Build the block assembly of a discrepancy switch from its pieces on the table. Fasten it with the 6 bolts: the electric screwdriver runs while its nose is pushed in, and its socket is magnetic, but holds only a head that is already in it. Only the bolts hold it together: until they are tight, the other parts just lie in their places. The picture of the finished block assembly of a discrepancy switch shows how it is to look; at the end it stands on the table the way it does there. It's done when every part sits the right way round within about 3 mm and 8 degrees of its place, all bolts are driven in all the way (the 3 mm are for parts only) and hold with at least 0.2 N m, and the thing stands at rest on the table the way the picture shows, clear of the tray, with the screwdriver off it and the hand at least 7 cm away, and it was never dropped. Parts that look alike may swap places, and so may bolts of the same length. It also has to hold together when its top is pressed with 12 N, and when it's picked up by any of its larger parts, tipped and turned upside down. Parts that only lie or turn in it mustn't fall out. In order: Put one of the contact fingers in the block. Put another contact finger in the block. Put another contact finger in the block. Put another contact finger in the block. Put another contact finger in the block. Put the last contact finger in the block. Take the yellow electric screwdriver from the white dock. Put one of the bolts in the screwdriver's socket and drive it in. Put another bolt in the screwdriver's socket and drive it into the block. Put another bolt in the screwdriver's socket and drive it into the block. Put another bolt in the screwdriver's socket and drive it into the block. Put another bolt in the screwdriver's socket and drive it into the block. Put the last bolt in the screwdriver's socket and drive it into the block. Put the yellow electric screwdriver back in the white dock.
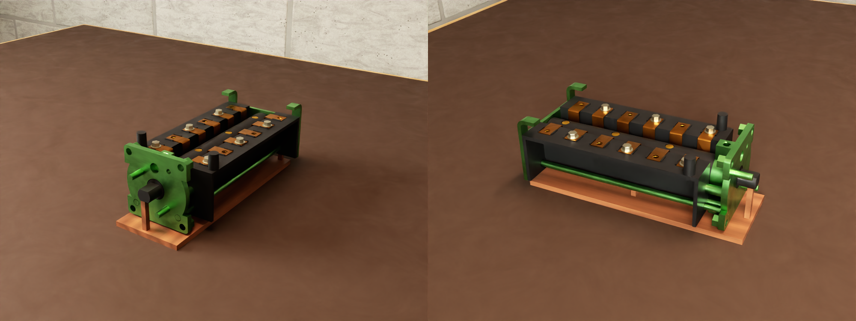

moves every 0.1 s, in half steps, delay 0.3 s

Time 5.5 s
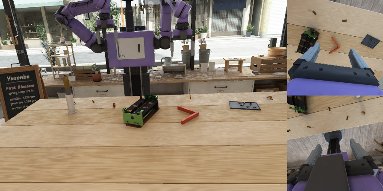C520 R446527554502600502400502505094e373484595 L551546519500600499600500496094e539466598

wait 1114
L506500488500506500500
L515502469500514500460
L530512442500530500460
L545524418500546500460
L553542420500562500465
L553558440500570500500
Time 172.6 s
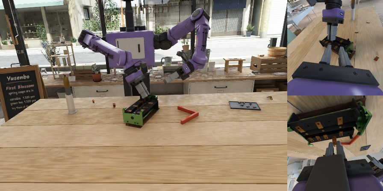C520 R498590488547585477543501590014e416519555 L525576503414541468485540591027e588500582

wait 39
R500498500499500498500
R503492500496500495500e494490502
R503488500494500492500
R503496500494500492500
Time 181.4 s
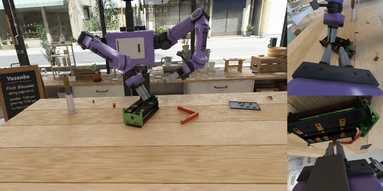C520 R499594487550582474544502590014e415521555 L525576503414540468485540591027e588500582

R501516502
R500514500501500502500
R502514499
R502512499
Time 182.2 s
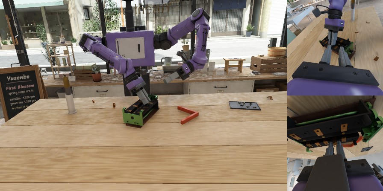C520 R500599487549583474543502590014e417524554 L525576503414540468485540591027e588500582

hold
hold
hold
hold
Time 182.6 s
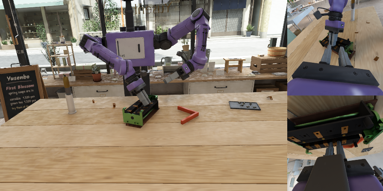C520 R500600487549583474543502590014e418526554 L525576503414541468485540591027e588500582

hold
hold
hold
R500500500500500500507
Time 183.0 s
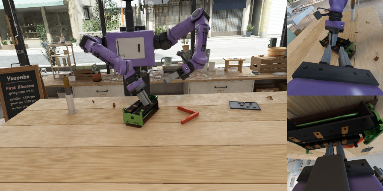C520 R500600487549583474543502590014e418526554 L525576503414540468485540591027e588500582

hold
hold
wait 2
R498498501
R498494501
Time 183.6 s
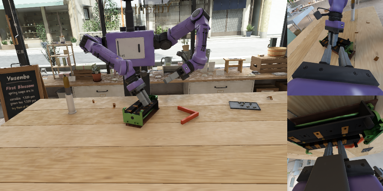C520 R500600487549583474543502590021e418526554 L525576503414540468485540591027e588500582

R500488500
R500482500500500500505
R498472501
R497462502
R496452501
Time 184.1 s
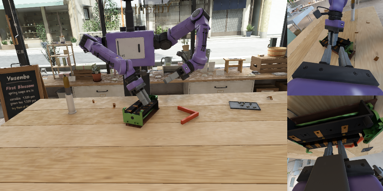C520 R500599487549583474544502590021e418525554 L525576503414540468485540591027e588500582

R496450501
R497456502
R497464502
R498478501
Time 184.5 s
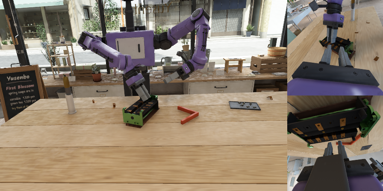C520 R499592487549583474544502590026e416522555 L525576503414540468485540591027e588500582

hold
R500498500
hold
hold
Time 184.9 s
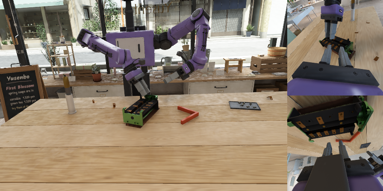C520 R499586487549583474543502590026e415518555 L525576503414540468485540591027e588500582

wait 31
R495496504498498501500
R484484512496492505500
R464476526493484510500
R438478547490470520500e448446520
R413488565487460527500
R397498576487452529500
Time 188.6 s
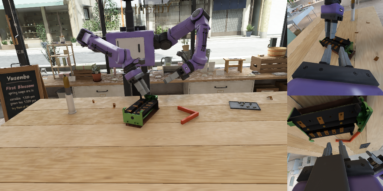C520 R498586488549583474543503590026e414517556 L525576503414540468485540591027e588500582

R392506580488448531500
R391514581489446530500
R392518580491444531500
R392524580492444530500e433472541
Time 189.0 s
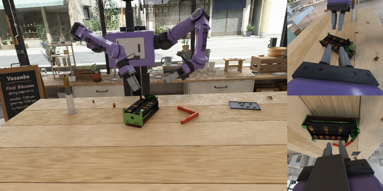C520 R485583497543588477521515597026e403508560 L525576503414540468485540591027e588500582

R394524579494444529500
R392526580495444528500
R391528578497444527500
R391530578499444526500
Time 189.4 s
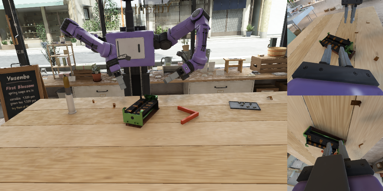C520 R465585510533593483485523596026e389502567 L525576503414540468485540591027e588500582

R393534577501444526500
R394536579501444526500e452490549
R396540577503444525500
R397544576504444522500
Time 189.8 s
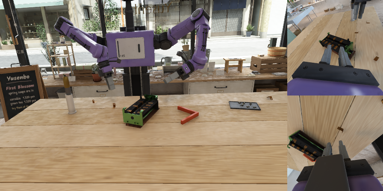C520 R447589523523597489451521584026e377499575 L525576503414540468485540591027e588500582

R402548573505446521500
R415548563506452518500
R431544552506462515500
R451540538505472511500
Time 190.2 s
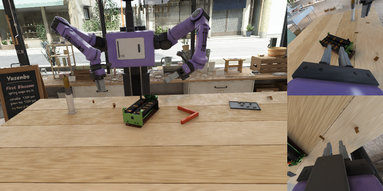C520 R429596536512599495423512562026e368498584 L525576503414540468485540591027e588500582

R466534525503482508500
R481530514504490505500
R490522507502496503500
R495514504501498502500
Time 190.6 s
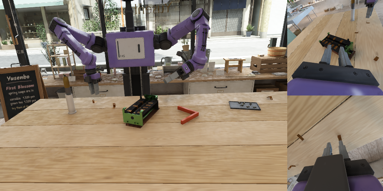C520 R416604546504600500409504541026e363500589 L525576503414540468485540591027e588500582

hold
hold
hold
hold
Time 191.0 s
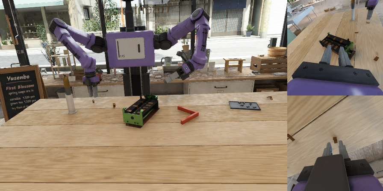C520 R414608547502600502407501537026e363501588 L525576503414541468485540591027e588500582

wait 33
R500504500
R501508502
R501512502
R501514502
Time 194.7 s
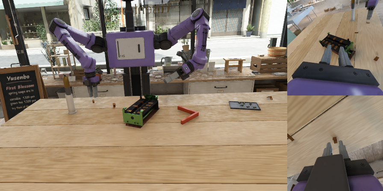C520 R414608548502600502407501536026e363501588 L525576503414540468485540591027e588500582

R500514500
R500514500
R500514500
R500512500
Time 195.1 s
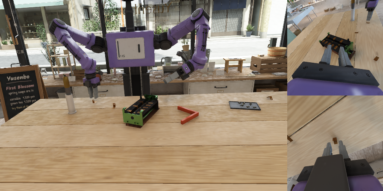C520 R414610548502600502407501537026e363502587 L525576503414541468485540591027e588500582

R500510500e509498491
R500508500
R500506500
hold
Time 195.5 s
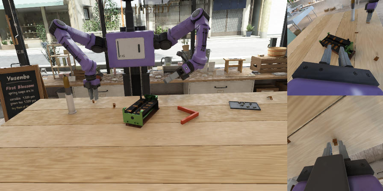C520 R414613548502600502407501536026e364503585 L525576503414541468485540591027e588500582

hold
R500500500500500500497
hold
R500500500500500500497
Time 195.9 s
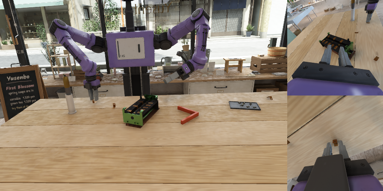C520 R414614548502600502407501536026e365502584 L525576503414540468485540591027e588500582

hold
R500500500500500500497
hold
R500500500500500500497
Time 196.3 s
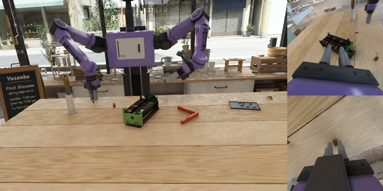C520 R414614548502600502407501536020e365502584 L525576503414540468485540591027e588500582

hold
R500500500500500500497
hold
hold
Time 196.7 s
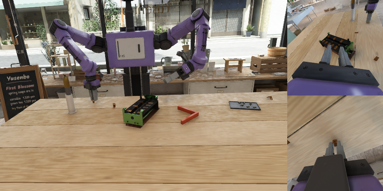C520 R414614548502600502407501536013e365502584 L525576503414540468485540591027e588500582

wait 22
R500494500 L503498500
R506478501499496498500 L511494505
R520458500499492496500 L523490511501502502500
R551444503499482491500 L535488524505504504500
R581440506499472488500 L538488536513510508500
R603446507498464487500 L531498547522518514500
R615454509496458488500 L520508555532526517500
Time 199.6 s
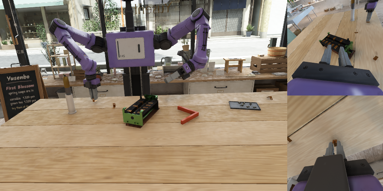C520 R415611547503600501406502535013e364501586 L526575504414540469485539591027e589500583

R621464507495456486500 L508518559536530519500
R623468507495456486500 L502520560538530519500
R623472507495456486500 L498520563540532518500
R623472507492456486500 L496520562540532515500
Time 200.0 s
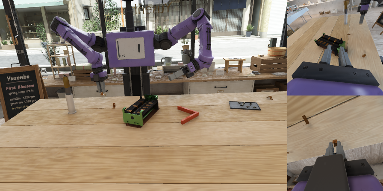C520 R431601549510600501402509516013e368498584 L532574512409537481491528596027e591500585

R625476506491456484500 L496520562538534512500
R625478506491456484500e567502457 L493522562537534510500
R626480508490456483500 L491522563539534509500
R626480508488456479500 L489522564539534509500
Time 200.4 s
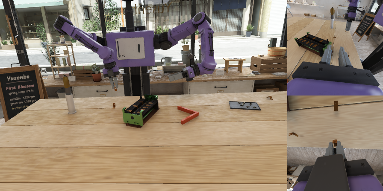C520 R453595550516599501402516488013e378498576 L532578523404528507508505600027e591506580

R627482509486458478500 L488522565536534506500
R626482508484458474500 L486518562533532505500
R629482508482458468500 L481516556528530502500
R626482508480460465500e550526474 L482514547524524502500
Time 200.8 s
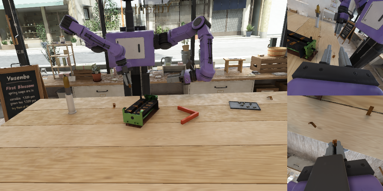C520 R476591551525597501411524462013e390498568 L531581534407518532529483594027e588512573

R613484507480466465500 L481510538517520500500
R592486505482472468500 L483508532513514501500
R572490505487478472500 L483504524509510499500
R553492501490484475500 L485504521
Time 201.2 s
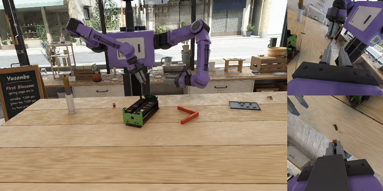C520 R498588553541591500428532438013e400503562 L528584544414508551546467583027e585516568

R537494500492490481500 L486502515503502500500
R526494499493494487500 L489500513
hold
hold
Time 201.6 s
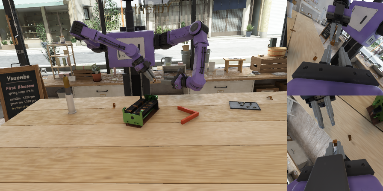C520 R513586554556583499444537426013e405507560 L525586549418505557551461577027e583517566

R500500500499500498500
hold
hold
hold
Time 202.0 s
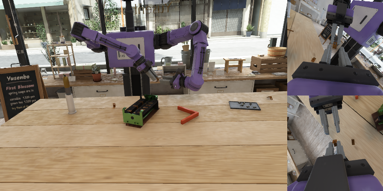C520 R516585554560580499448538423013e406508559 L524586550418504557552462577027e583517566

hold
R500500500
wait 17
L495500504500502500500
L491500504
L487502507
L487502507498500501500
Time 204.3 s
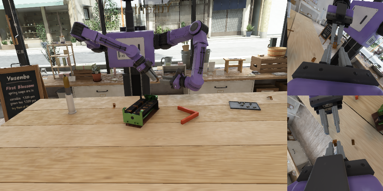C520 R516585554561580498448538423013e406508559 L524586550418504557552461577027e583517566

L487500509
L487500509
L489500508
L489500505
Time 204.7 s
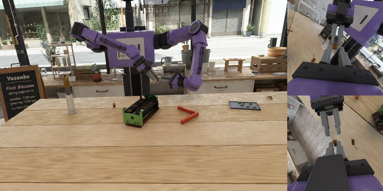C520 R516585554561580498448538423013e406508559 L522586551419504558552462576027e582517565

L489500505
L492498506
L494500505
L497500502
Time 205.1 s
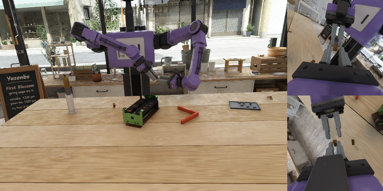C520 R516585554561580498448538423013e406508559 L520586552418504558552462576027e582516565

L498500501
hold
L500500500500500500497
hold
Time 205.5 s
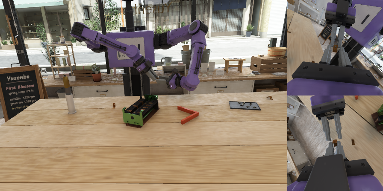C520 R516585554561580498448538423013e406508559 L519586553418504558552462576027e582516565

hold
L500498500500500500497
hold
L500500500500500500497
hold
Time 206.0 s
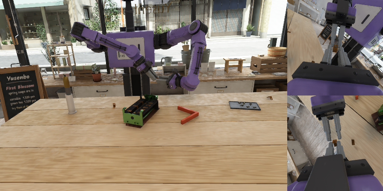C520 R516585554561580498448538423013e406508559 L519586553418504558552462576024e582516565

L498500501498500501497
hold
L498498501500500500497
L500500500
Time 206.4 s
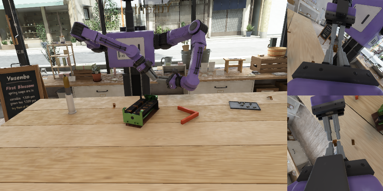C520 R516585554561580498448538423013e406508559 L519586553418504558552462576018e582516565

hold
hold
hold
hold
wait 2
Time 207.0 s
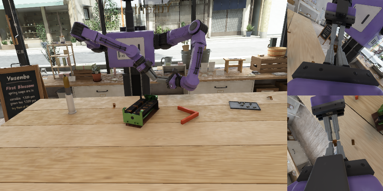C520 R516585554561580498448537423013e406508559 L519586553419504558553462576014e582516565

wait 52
R500500500500500500513
hold
hold
hold
L508500494497500500500
L526500484494500499500
L547496466483502500500
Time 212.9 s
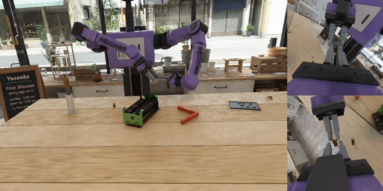C520 R516585554560580498448537423026e406508559 L519586553418504558552462576014e582516565

L567486447462504502500
L579478431441508503500
L578472427429514504500
L572472429426518504500
